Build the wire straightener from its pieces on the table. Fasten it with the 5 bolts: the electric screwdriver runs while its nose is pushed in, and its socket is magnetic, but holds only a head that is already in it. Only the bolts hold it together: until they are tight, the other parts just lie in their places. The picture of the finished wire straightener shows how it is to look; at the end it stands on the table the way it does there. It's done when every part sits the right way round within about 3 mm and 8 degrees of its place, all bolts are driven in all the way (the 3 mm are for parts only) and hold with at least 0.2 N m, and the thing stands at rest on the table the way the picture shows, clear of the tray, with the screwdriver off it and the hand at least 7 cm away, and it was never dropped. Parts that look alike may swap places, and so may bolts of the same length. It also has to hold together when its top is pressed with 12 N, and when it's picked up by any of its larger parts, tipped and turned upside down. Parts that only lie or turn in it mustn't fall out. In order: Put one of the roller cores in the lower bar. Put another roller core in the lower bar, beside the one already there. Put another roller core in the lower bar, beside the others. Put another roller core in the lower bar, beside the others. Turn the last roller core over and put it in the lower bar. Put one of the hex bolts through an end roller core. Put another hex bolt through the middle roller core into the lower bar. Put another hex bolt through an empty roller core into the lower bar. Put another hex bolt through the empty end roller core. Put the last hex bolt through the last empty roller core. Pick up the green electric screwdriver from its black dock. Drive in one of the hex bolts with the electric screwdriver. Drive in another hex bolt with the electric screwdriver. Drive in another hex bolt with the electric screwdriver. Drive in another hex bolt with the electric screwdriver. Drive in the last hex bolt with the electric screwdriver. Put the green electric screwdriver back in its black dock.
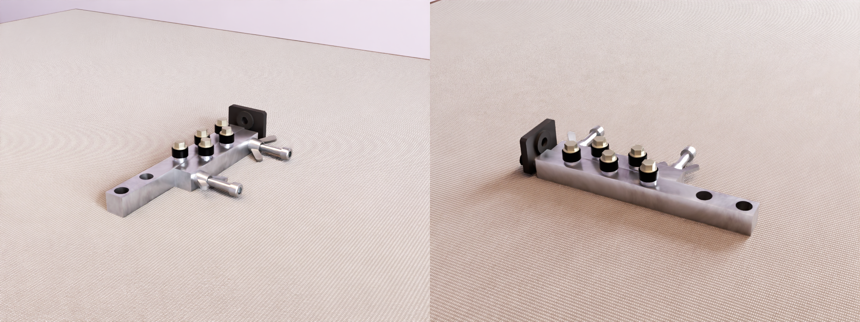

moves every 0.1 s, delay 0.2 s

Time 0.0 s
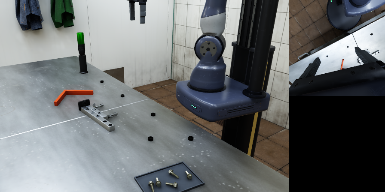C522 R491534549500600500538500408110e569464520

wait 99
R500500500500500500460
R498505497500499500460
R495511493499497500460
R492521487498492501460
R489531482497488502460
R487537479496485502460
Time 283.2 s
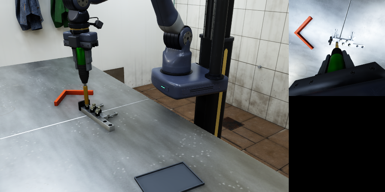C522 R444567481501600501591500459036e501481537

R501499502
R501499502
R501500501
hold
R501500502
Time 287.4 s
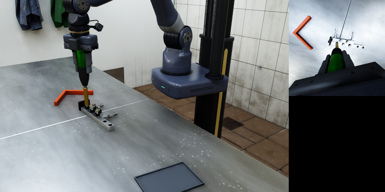C522 R444569481501600501591500459036e500481536

hold
hold
R500503501
R500504501
R500506501
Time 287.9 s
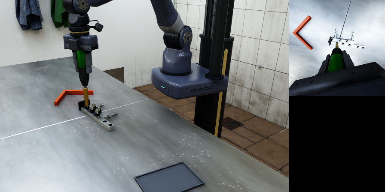C522 R444569481501600501591500459036e500481536

R500507501
R500508501
R500509500
R500510500
R500511501
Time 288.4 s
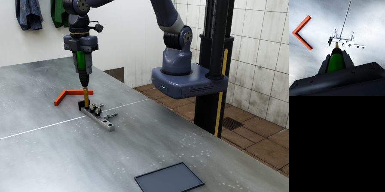C522 R444570481501600501591500459036e500482536

R500512501
R500512501
R500513501
R500513501
hold
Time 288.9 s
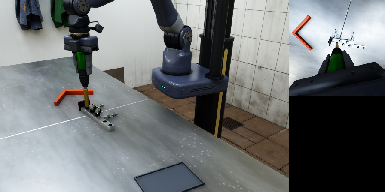C522 R444570481501600501591500459036e500482536

hold
R499513500
hold
hold
R500513501
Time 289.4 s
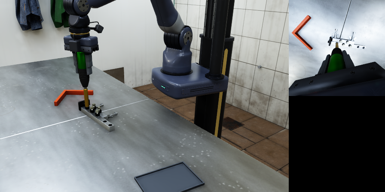C522 R444570481501600501591500459036e500482536

hold
hold
hold
hold
hold
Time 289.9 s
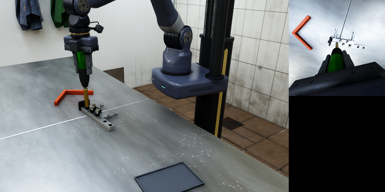C522 R444570481501600501591500459036e500482536

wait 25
R500507500
R500497500
R500487500
R500480501
R500481501
hold
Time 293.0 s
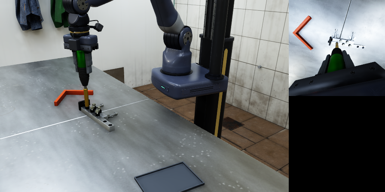C522 R444569481501600501591500459036e500482536

hold
hold
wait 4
R501498501
R503498503500505500500
R507498505500512500500
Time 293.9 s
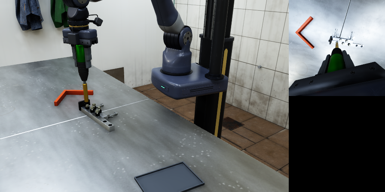C522 R444564481501600501591500459036e501481537

R509498506500516500500
R509498506500516500500
R509499506500516500500
R509499506500515500500
R507498504500511500500
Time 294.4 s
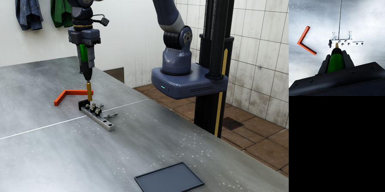C522 R447564483501600501579500439036e503479539

R504499503500507500500
R502499502500504500500
hold
hold
hold
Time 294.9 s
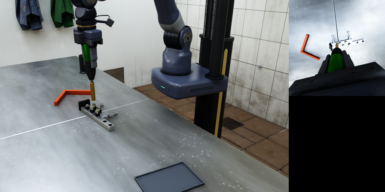C522 R450565484501600501568500427036e505477540

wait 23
R501498500
R502498497
R502499495
R502500494
R502500494
R502500495
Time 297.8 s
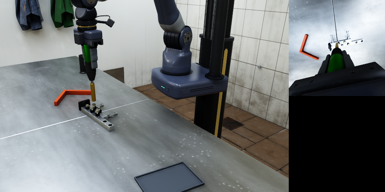C522 R450565482501600501569500427036e505478539

R501499498
R500499499
hold
hold
hold
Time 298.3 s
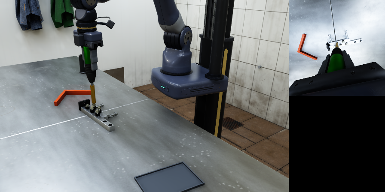C522 R451566480501600501568500427036e505479538

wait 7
R501499501
hold
R501500501
hold
R501500502
hold
hold
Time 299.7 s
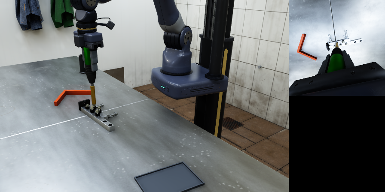C522 R451566480501600501568500427036e504479538

R500500501
hold
R501499501
hold
hold
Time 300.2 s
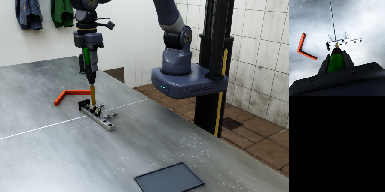C522 R451567480501600501568500427036e504479538

hold
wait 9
R501497501
R501495501
R503493498
R505493495
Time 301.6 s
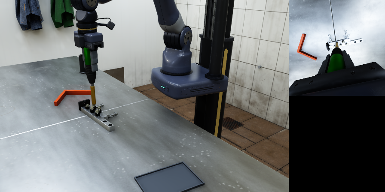C522 R451566480501600501569500427036e505479538

R506495494
R505496495
R503497497500501500500
hold
hold
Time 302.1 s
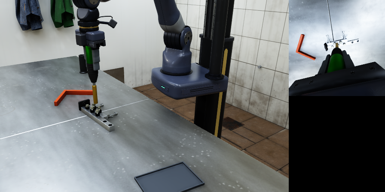C522 R453565477501600501568500427036e505479537

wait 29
R499499503
R497499505
R496499506
R495499507
R496500507
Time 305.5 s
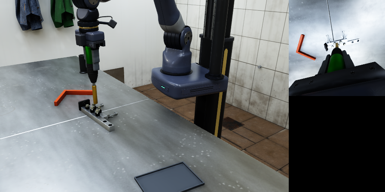C522 R453565477501600502568500427036e505479537

R497500505
R498499503
R499499503
hold
hold
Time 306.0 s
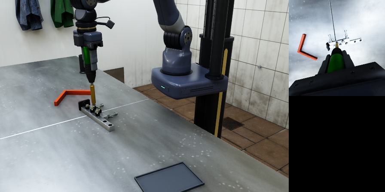C522 R450566480501600502568500427036e504479537

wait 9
R500499501
R500500500
hold
R501499501
R501499501
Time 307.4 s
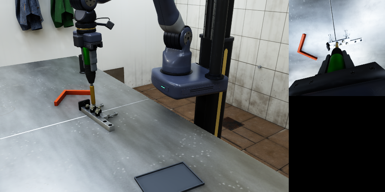C522 R450566480501600502568500427036e504479537

R501499501
R501500501
hold
hold
R500499501499500500500
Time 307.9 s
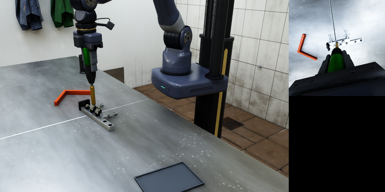C522 R450567480501600502568501427036e504479537

hold
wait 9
R500498501
R500496501
R501494500
R503493496
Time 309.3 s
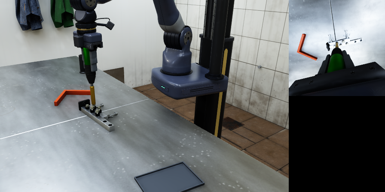C522 R450567480501600501568500427036e504479537

R505493493
R505495494
R504497496
hold
hold
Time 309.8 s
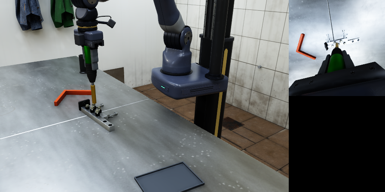C522 R452565477501600501568500427036e505479537

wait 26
R500498502
R499498505
R498499507
R497499508
R497500507
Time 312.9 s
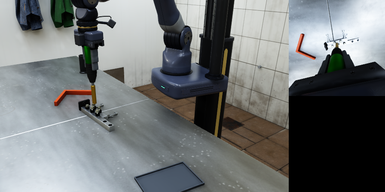C522 R452565477501600501568500427036e505479537

R498500505
R499500504
hold
R500498502
hold
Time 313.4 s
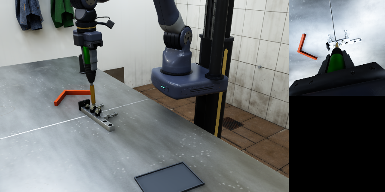C522 R450566480501600501568500427036e504479538

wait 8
R500499501
hold
R500500502
hold
R501500501
hold
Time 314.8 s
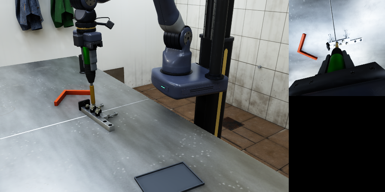C522 R450566480501600501568500427036e504479538

R501500501
hold
R500499502
R500499502
hold
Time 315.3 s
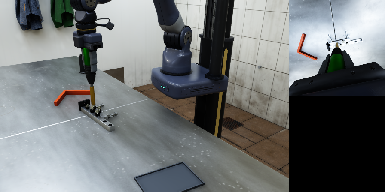C522 R450567480501600501568500427036e504479538

R501500501
hold
R500500501
R500500501
hold
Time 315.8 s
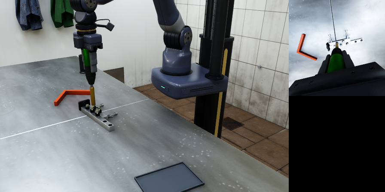C522 R450568480501600501568500427036e504479537

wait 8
R501499500
R503499499
R503499500
R502499502
R500498503499500500500
R499498503
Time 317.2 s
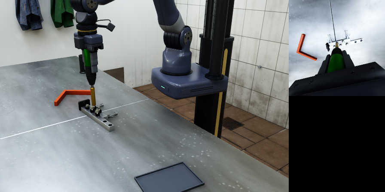C522 R451568480501600501568500427036e504479537

R498499501
R498499500
R499499499
hold
R502499500
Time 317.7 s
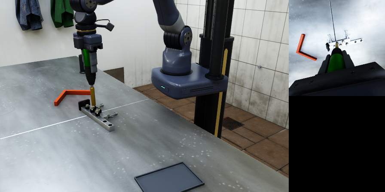C522 R450568480502600501568499427036e504479537

R502499501
R502499502
hold
R500500501
hold
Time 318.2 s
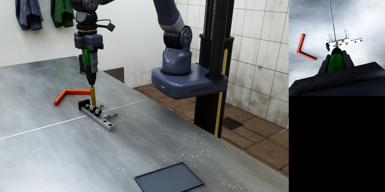C522 R451568480501600501568500427036e504479537

R499502501
R500504501
R500504501
R500504501
R500504501
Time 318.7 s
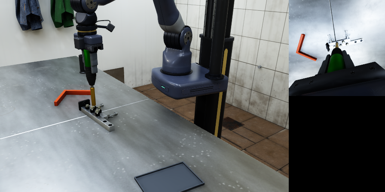C522 R451568480501600501568500427036e504479537

hold
hold
R500503500
hold
hold
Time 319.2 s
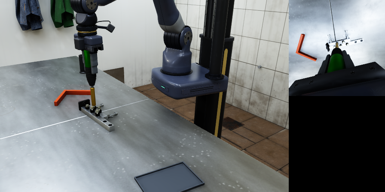C522 R451569480501600501568500427036e504479537

R500503501
hold
hold
hold
hold
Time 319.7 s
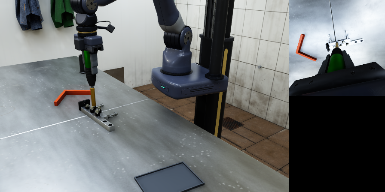C522 R451569480501600501568500427036e504479537

R500503501
R500505501
R500506501
R500507501
R500508501
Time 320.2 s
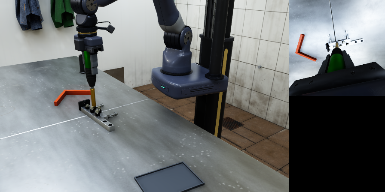C522 R451570480501600501568500427036e504479537

R500509501
R500510501
R500511501
R500512501
hold
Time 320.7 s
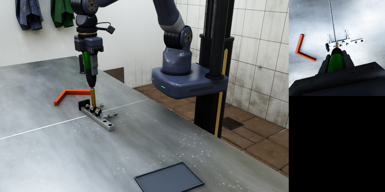C522 R451570480501600501568500427036e503479537

R500513500
hold
R500514501
R500513502
hold
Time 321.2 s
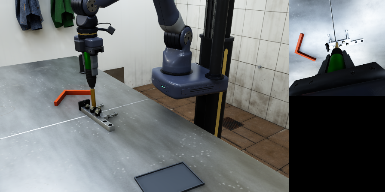C522 R451571480500600501568500427036e503480537

hold
R500513501
hold
hold
hold
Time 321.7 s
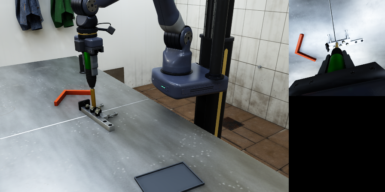C522 R451571480500600500568500427036e503480537

hold
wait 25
R500510501
R500502501
R499492501
R500483501
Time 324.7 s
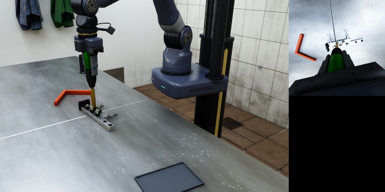C522 R451571480500600500568500427036e503480537

R500481501
R501486501
hold
R500498501
hold
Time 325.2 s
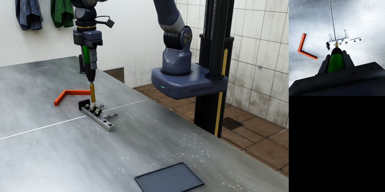C522 R450565480501600501568500427036e505478538

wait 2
R501498501500502500500
R500498498500513500500
R500498496500523500500
R500499495500523500500
R500499497500517500500
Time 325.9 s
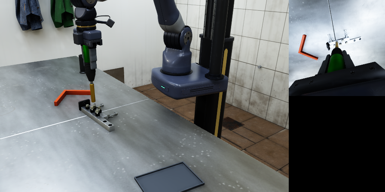C522 R450564479501600501562500421036e505479538

R500499499500509500500
hold
hold
hold
hold
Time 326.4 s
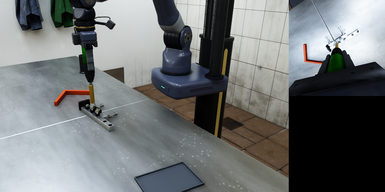C522 R450565477501600501540500408036e504480536

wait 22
R500498500
R500498498
R501499496
R501499495
R500500494
R500500495
R500500496
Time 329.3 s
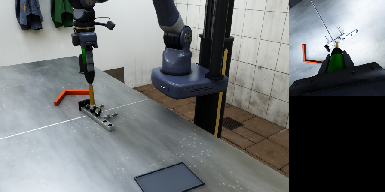C522 R450565475501600501540500408036e503480535

hold
R500499500
hold
hold
hold
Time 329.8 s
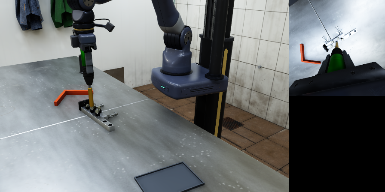C522 R450566473501600501540500408036e503482533

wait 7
R501499501
R501500501
R501500502
R501500502
hold
R501500501
hold
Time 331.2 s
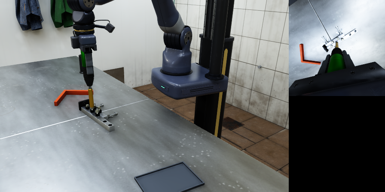C522 R450567473501600501540500408036e503482533

hold
hold
hold
hold
R501499501
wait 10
R500498501
R500495501
R501493504500501500500
